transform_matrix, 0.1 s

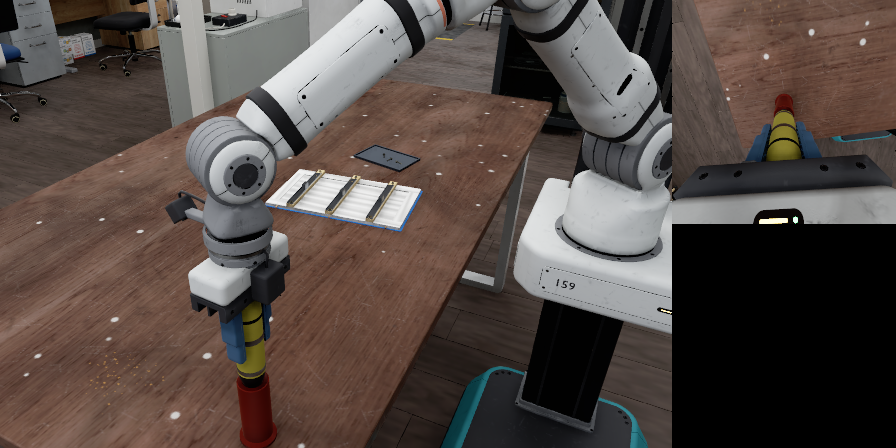R 592 -345 162, 0 0 -100, -100 5 0, 34. Base. Camera 979 -30 603, -76 -40 -51, -46 89 0
matrix: -0.053 -0.999 0.002 0.592 -0.999 0.053 -0.001 -0.345 0.001 -0.002 -1.000 0.162; gripper: 0.034
base: 0.000 0.000 0.000

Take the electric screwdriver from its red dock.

matrix: -0.054 -0.999 0.005 0.592 -0.999 0.054 -0.001 -0.345 0.001 -0.005 -1.000 0.169; gripper: 0.000
